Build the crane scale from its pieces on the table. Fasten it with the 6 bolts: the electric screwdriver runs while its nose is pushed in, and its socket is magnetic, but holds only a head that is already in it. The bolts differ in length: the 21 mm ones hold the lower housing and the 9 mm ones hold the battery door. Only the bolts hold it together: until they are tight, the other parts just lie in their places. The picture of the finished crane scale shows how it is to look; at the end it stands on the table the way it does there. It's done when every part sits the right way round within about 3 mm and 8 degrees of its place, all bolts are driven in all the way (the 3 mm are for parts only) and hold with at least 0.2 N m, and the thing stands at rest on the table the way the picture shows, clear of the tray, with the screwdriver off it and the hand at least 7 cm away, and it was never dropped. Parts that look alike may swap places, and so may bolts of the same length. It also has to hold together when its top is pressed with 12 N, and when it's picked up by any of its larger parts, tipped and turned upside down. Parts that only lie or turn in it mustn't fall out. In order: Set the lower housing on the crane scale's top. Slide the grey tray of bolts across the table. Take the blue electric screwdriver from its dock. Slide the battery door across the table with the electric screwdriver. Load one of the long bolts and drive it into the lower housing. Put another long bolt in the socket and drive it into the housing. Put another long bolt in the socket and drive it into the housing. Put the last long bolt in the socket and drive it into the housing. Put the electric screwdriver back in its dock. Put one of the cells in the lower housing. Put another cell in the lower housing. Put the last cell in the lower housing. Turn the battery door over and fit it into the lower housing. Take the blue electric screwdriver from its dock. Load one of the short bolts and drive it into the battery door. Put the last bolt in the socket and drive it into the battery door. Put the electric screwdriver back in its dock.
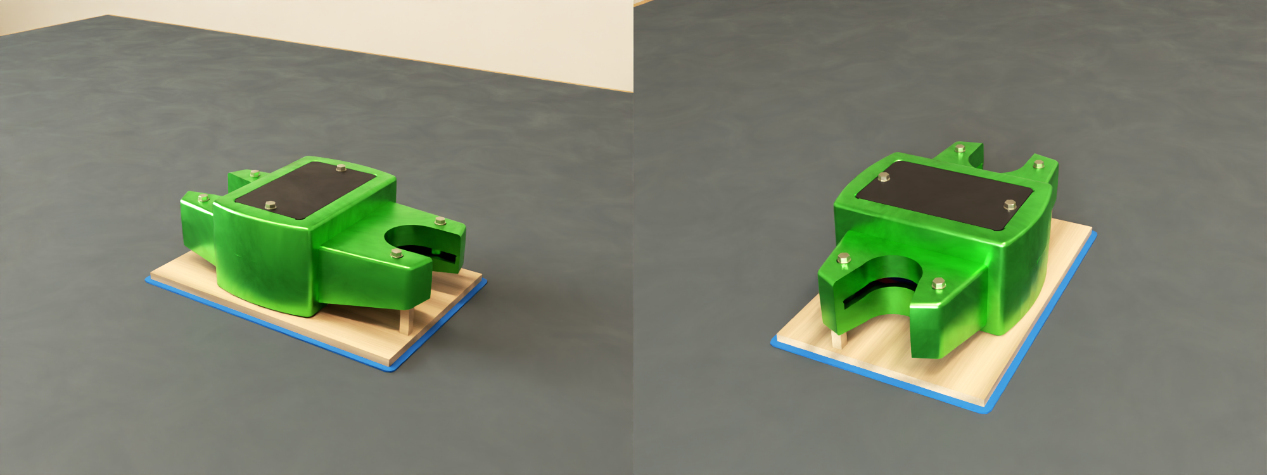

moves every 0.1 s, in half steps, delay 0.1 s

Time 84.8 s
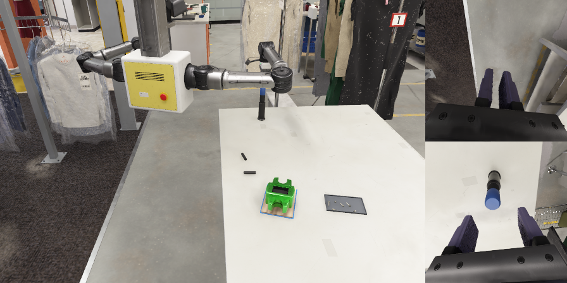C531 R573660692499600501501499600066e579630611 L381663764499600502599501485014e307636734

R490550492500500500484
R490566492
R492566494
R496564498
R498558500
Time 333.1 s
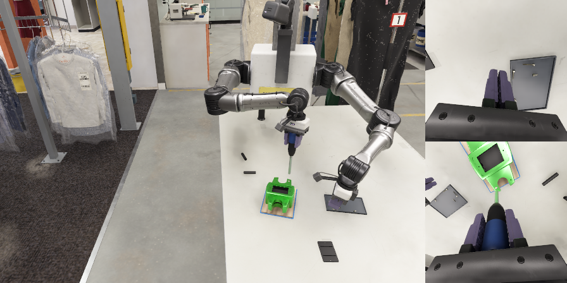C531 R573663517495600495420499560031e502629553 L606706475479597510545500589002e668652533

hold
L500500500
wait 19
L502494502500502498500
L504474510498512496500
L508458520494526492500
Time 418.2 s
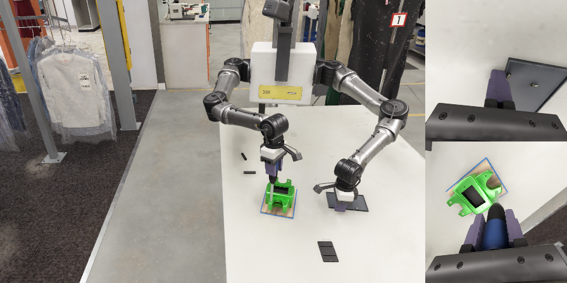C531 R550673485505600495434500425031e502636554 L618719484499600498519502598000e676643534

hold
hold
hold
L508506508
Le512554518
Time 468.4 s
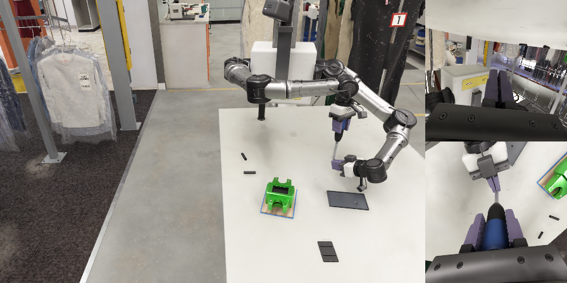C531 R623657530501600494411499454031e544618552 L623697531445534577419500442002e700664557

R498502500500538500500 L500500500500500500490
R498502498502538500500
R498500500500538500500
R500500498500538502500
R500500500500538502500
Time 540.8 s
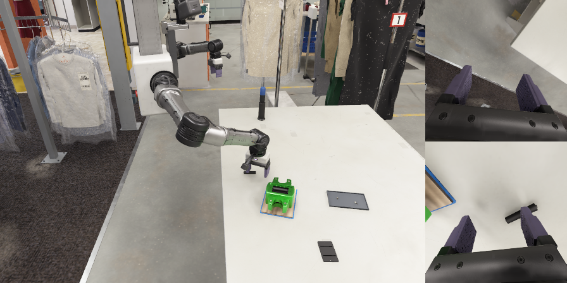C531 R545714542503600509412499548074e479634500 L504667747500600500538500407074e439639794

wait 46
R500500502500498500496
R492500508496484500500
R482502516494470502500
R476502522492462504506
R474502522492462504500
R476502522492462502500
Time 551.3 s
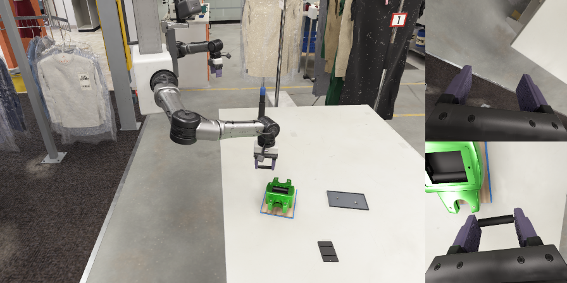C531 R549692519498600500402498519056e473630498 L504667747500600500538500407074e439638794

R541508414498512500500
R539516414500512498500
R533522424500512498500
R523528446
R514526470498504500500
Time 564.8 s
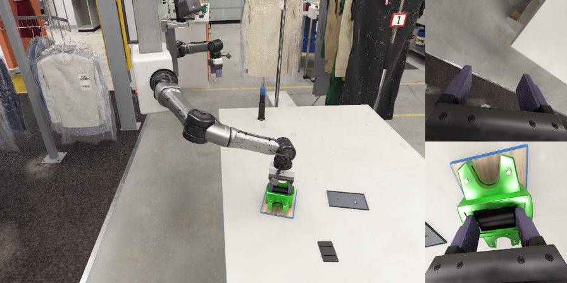C531 R561704499499600499405499531060e484632502 L504667747500600500538500407074e439637794

R500494500500500500495
R500500502500500500495
R500500502500500500495
R500500500
R500500498500500500495
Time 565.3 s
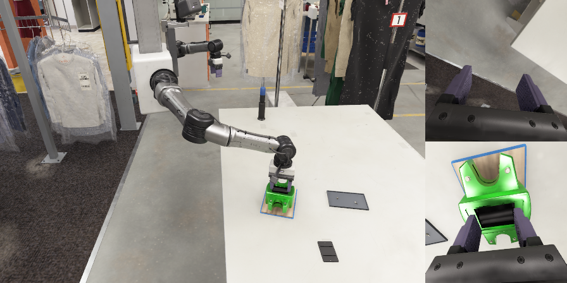C531 R561703499499600499405499531055e484632502 L504667747500600500538500407074e439637794

R500500500500500500504
R500500500500500500504
hold
hold
R500500500500500500504
hold
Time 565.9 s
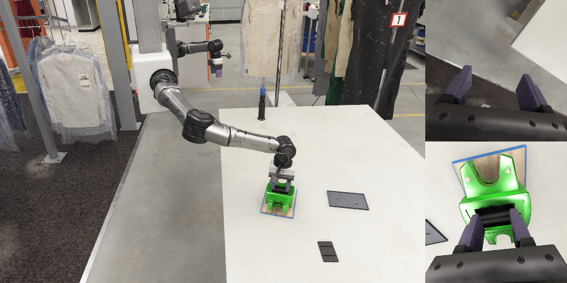C531 R561703499499600499405499531044e484632502 L504667747500600500538500407074e439637794

R500500500500500500497
hold
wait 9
R500502500
R500508500
R500510500
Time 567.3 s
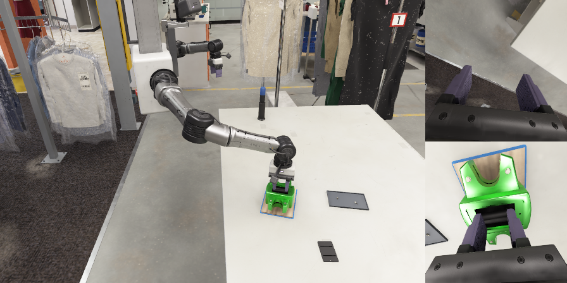C531 R561703499499600499405499532036e484632502 L504667747500600500538500407074e439637794

R500510500
R500510500
R500510500
R500510500
R500510500
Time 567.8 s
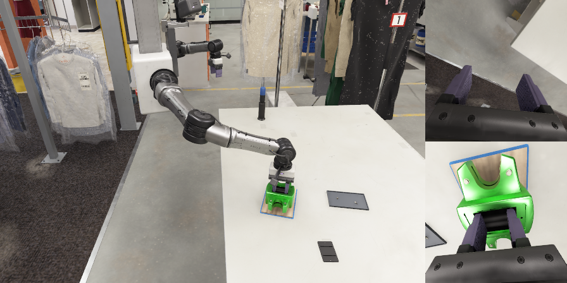C531 R561705499499600499405499531036e484632502 L504667747500600500538500407074e439637794

R498508500
R500500500
hold
hold
hold
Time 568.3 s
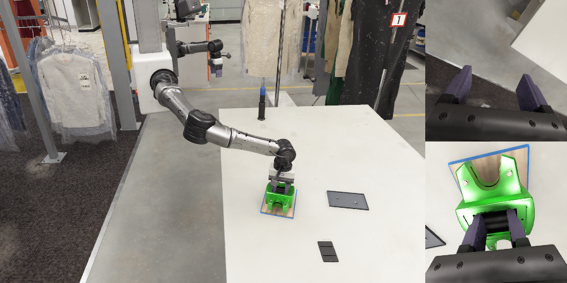C531 R561706499499600499405499531036e485632503 L504667747500600500538500407074e439637794

hold
hold
hold
hold
R498502500
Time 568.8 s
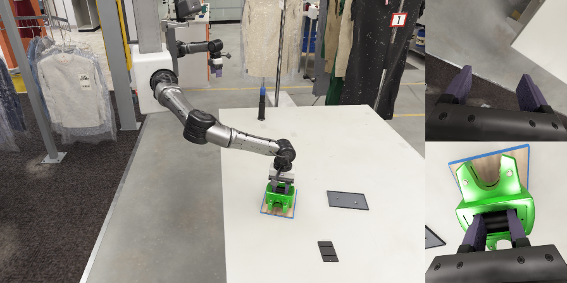C531 R561706499499600499405499531036e485632503 L504667747500600500538500407074e439637794

hold
R500504500500500502500
R500504502500500502495
hold
R498504500500500500495
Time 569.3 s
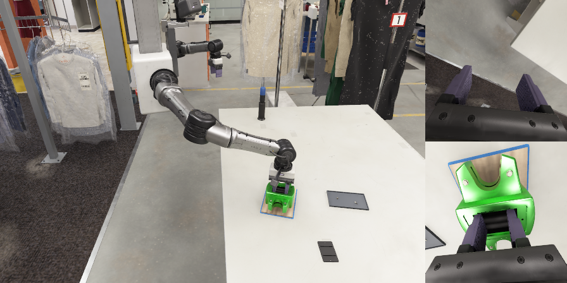C531 R561706499498600499405499532036e485633503 L504667747500600500538500407074e439637794

hold
R498504500500500500495
hold
R500502500
hold
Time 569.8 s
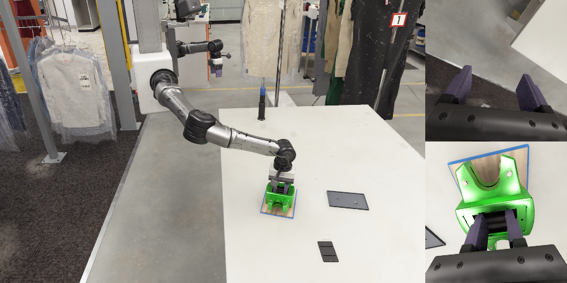C531 R561706499498600499405499532027e485632503 L504667747500600500538500407074e439637794

R500504502
hold
hold
R500502500
hold
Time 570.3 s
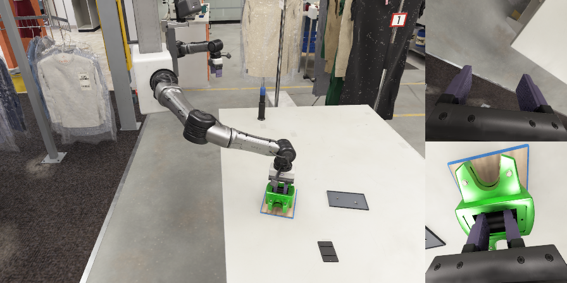C531 R561706499498600499405499532026e485633503 L504667747500600500538500407074e439637794

hold
R500504500
hold
hold
hold
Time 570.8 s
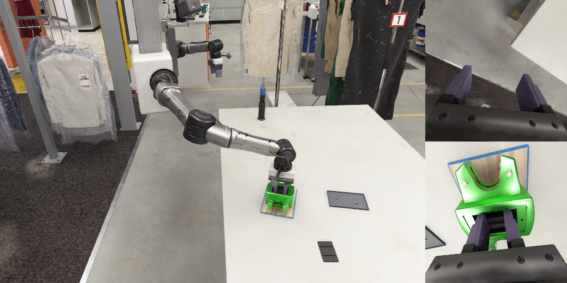C531 R561706499498600499405499532026e485633503 L504667747500600500538500407074e439637794

hold
hold
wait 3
R500500502500500500536
R500492502
R500480498
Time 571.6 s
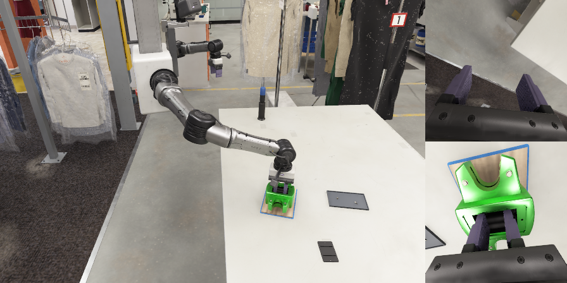C531 R561706499498600499405499531027e485633503 L504667747500600500538500407074e439637794

R498470488
R494468478
R490470472
R492474476
R496486486
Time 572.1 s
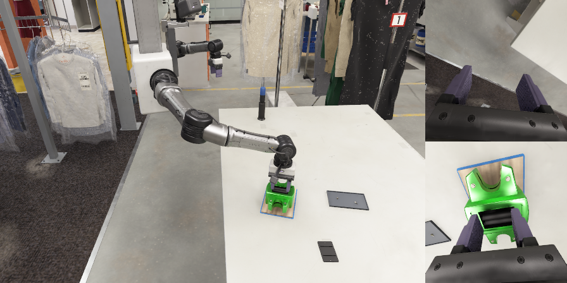C531 R560699496499600499405499531052e482631501 L504667747500600500538500407074e439637794

hold
hold
hold
hold
hold
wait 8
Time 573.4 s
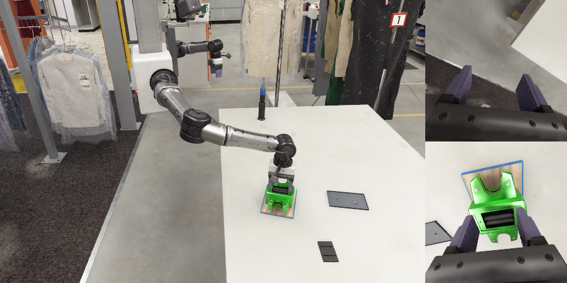C531 R559698494498600499405499532062e481631501 L504667747500600500538500407074e439637794

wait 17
R500498500500500500518
R492496494504480500500
R482492488510454498500
R474492482516438498500
R472490482516434500500
R474490482516434502500
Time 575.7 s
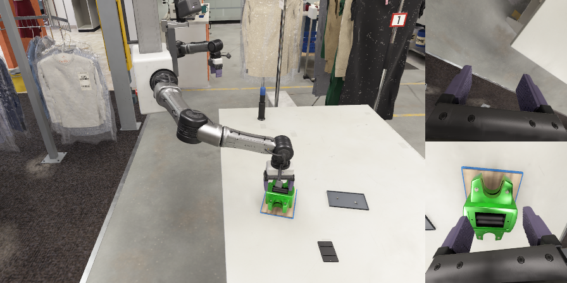C531 R555696491498600507400498498080e479630500 L504667747500600500538500407074e439637794

R474490482516434504500
R472490480516434506500
R470490480514432508500
R470490480514432508500
R470490480512434510500
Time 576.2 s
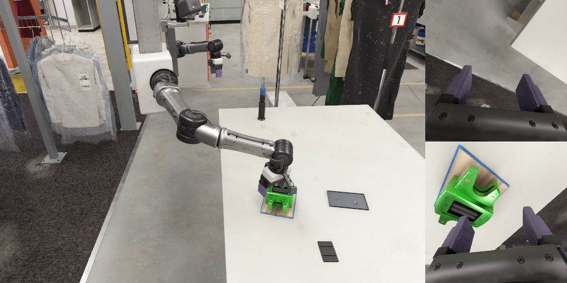C531 R548693485486598516419498441080e478630500 L504667747500600500538500407074e439637794

R470490478510434512500
R470490478508434514500
R470490476508434516500
R470488476506432516500
R470488474504432516500
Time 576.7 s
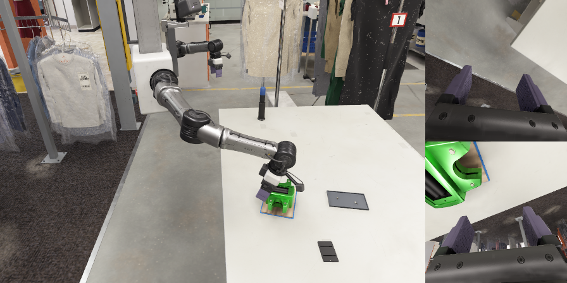C531 R540690479465593510467498406080e481631501 L504667747500600500538500407074e439637794

R470490474502434516500
R472490474500434516500
R472490474498434518500
R474488472496434516500
R474488472494434516500
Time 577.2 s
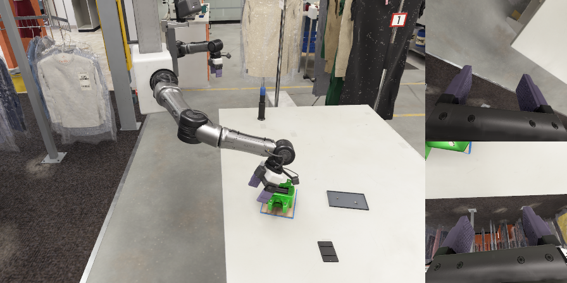C531 R533687472453587485528499404080e479631500 L504667747500600500538500407074e439637794

R474488470492434514500
R476490470490434514500
R478488472488434512500
R478488472488434510500e440496485
R480488472488434508500 Le500500500
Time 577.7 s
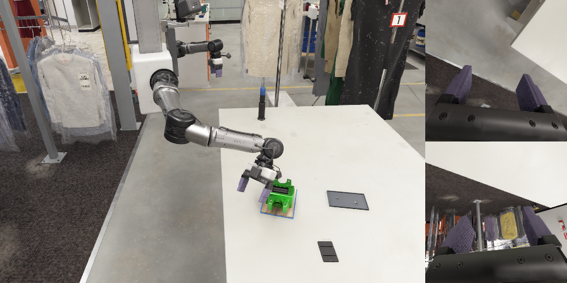C531 R528684464462579451578498437080e468628497 L504667747500600500538500407074e439637794

R480488472486434508500e428496489
R482488474484434506500 Le498494500
R482490476484434504500e418496493
R484486476484434502500 Le498490500
R484492478484434500500e410496501
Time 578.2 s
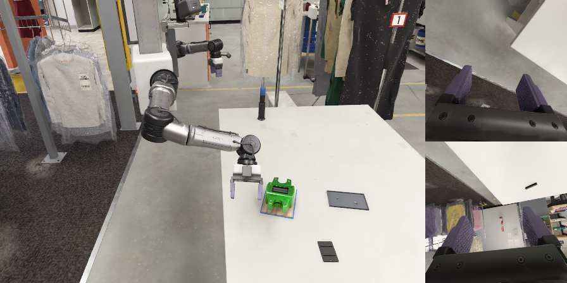C531 R524681457496569428600499493080e449624494 L505667747500600500538500407074e439638794

R482486478484434496500
R484490478486434494500
R484488480486434494500e412484515
R484486482486434492500
R484486484486434490500
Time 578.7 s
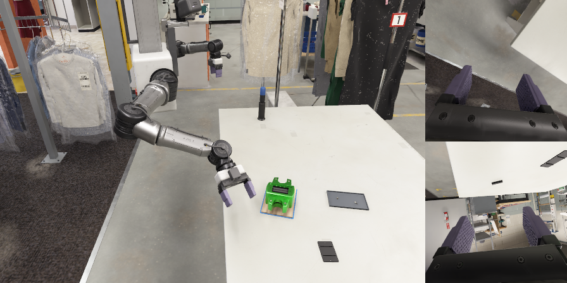C531 R520677452543558430586499552080e426621496 L504667747500600500538500407074e439637794

R482488484488434488500
R486492488492452492500e460498514
R494496494498478496500
hold
hold
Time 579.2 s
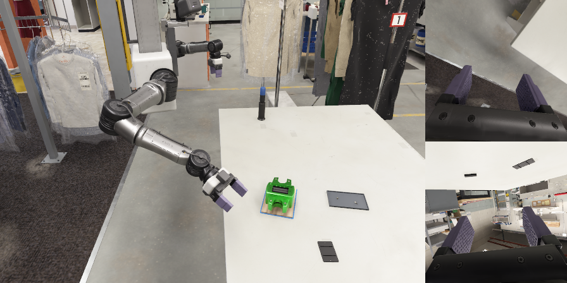C531 R517675450571550450558499581080e413619500 L504667747500600500538500407074e439637794

hold
R498500498
B504499498
B512497494
B523495489
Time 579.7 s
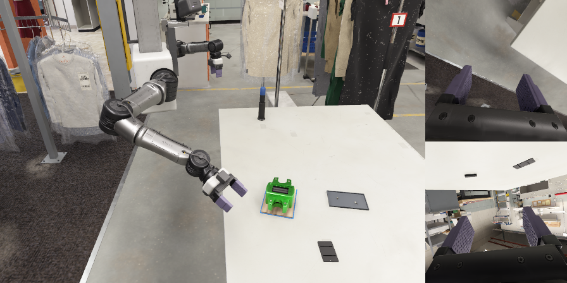C531 R517676450570550449559499581080e413619500 L505667747500600500537500407074e440637794

B533493485
B542492481
B550491477
B557490474
B563490471
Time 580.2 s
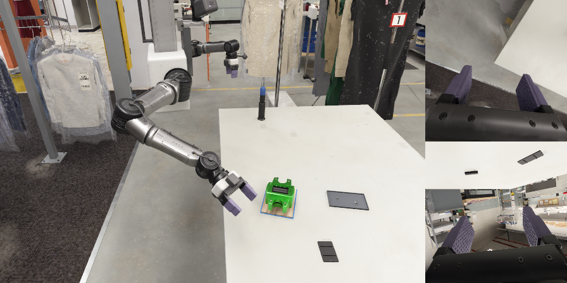C531 R525675444567550445564499577080e423619501 L533667741500600500531500405074e467637793

B566491469
B569492468
B570494468
B570496468
B568497469
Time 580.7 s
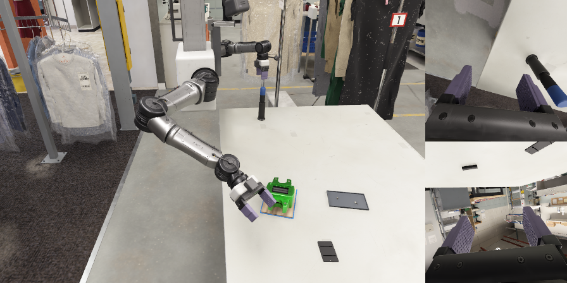C531 R538675436560550437573499569080e443619503 L580667730500600500520500402074e519637789

B564499471
B558500474
B552501476
B544502479
B535503483
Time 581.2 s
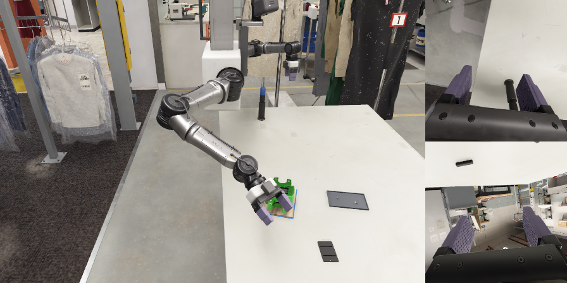C531 R549675431554550432579499561080e461619507 L620667719500600500510500401074e567637783

B526502488
B516501493
hold
hold
hold
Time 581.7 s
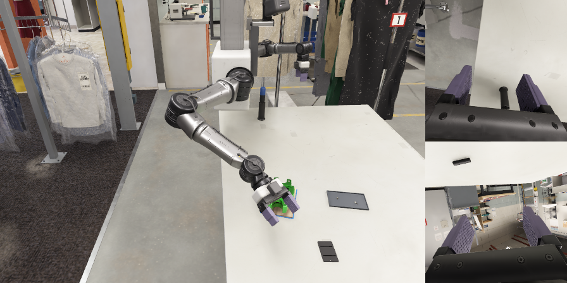C531 R552675430551550430581499559080e468619509 L632667716500600500507500400074e584637781

hold
hold
hold
hold
hold
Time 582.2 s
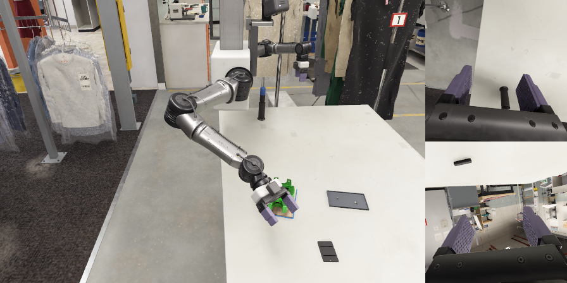C531 R552675430551550430581499559080e468619509 L632667716500600500507500400074e584637781

hold
hold
hold
R500502500 L500502500
R500512500 L500512500e500512500
R500526500 L500528500e500528500
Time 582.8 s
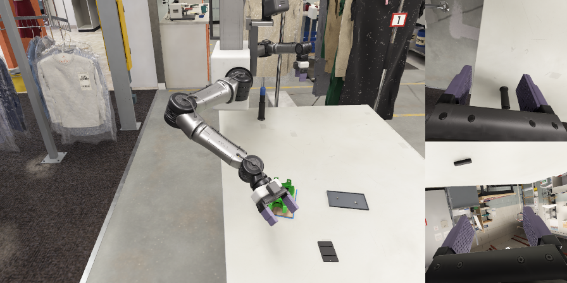C531 R552675430551550430581499559080e468619509 L632667716500600500507500400074e584637781

R500542500 L500542500e500544500
R500552500 L500552500e500554500
R500560500 L500560500e500562500
R500562500 L500562500e500562500
R500558500 L500556500e502558502
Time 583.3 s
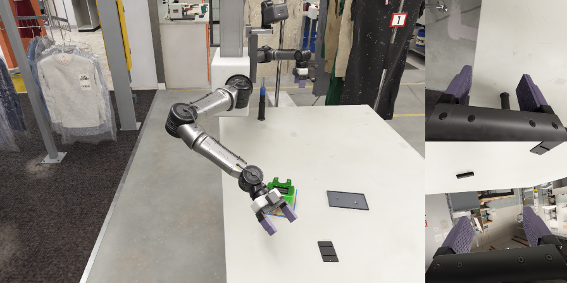C531 R552687430551550430581499559080e468630509 L632679716500600500507500400074e584648781

R500548500 L500548500e502548502
R500534500 L500534500e502536502
R500516500 L500516500
hold
R500500500 L500500500
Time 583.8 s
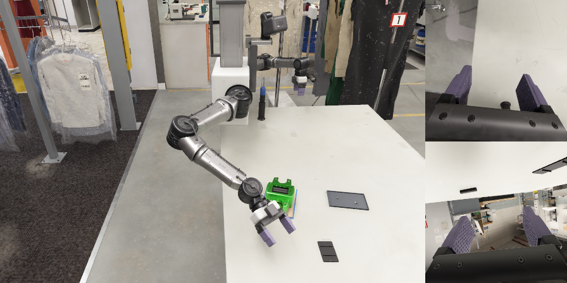C531 R551698430551550430581499559080e468641509 L631690716500600500507500400074e584659781

hold
hold
hold
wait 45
R500498494
R496494472
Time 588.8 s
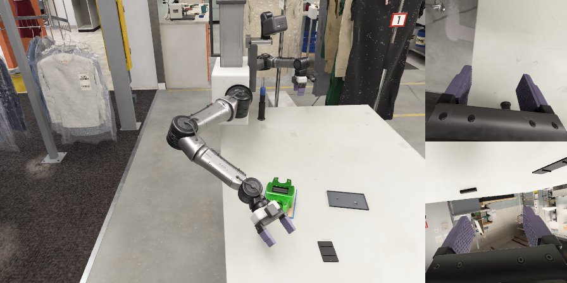C531 R551698430551550430581499559080e468641509 L631690716500600500507500400074e584659781

R491490448
R487486426
R487484416
R489482412
R489486414
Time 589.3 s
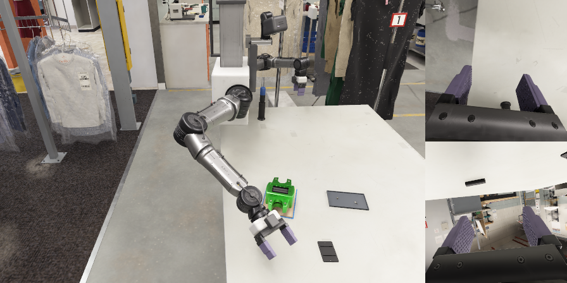C531 R549695413552550430581499559080e476636504 L631690716500600500507500400074e584659781

R493494416498502500500
R499508422
R511528436
R516544454
R520548468
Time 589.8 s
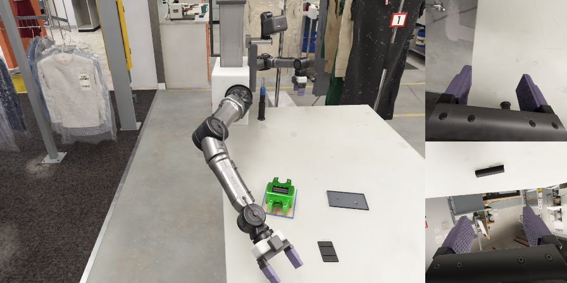C531 R549697393551549430581499559080e494637495 L631690716500600500507500400074e584659781

R516540478
R510522488
hold
hold
hold
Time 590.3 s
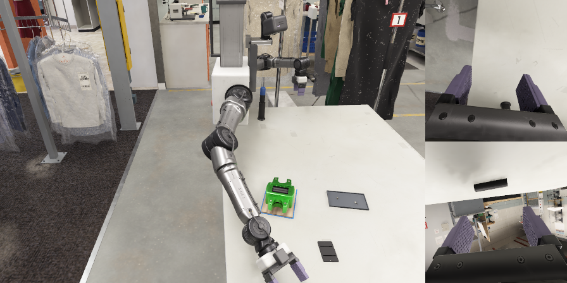C531 R552704389551549429581499558080e502645492 L632690716500600500507500400074e584659781

R500502500
hold
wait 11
R500500500500500500495
R504512494
R510530484502500500495
